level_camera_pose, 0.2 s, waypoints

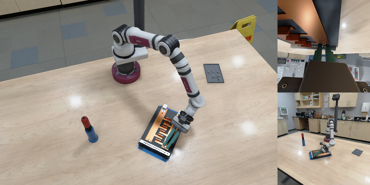R 111 938 376, -54 61 -58, 74 2 -67, 8. Camera 972, -2 81 59, 100 2 0
R528735344446561442574502433008

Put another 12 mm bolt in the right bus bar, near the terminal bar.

R528735344446562442574503433000
